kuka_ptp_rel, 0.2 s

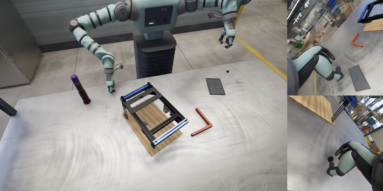R joints 22 86 -46 122 41 -60 100, 423 -388 11, 0 0 -100, 97 -26 0, 16, tips 14 19 91, 14 60 92, 6 36 62. L joints 88 81 -57 118 102 -93 88, 520 241 302, 0 0 -100, -100 0 0, 16, tips 14 -19 91, 14 -59 92, 6 -37 62. Torso joints 208. Base. Camera 1114 -291 744, -63 10 -77, 20 98 -4

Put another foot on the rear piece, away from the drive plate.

R: PTP_REL {A1 -0.25, A2 -1.06, A3 -0.21, A4 -0.51, A5 -0.88, A6 -0.23, A7 0.12}
R: GRIP(16.1)
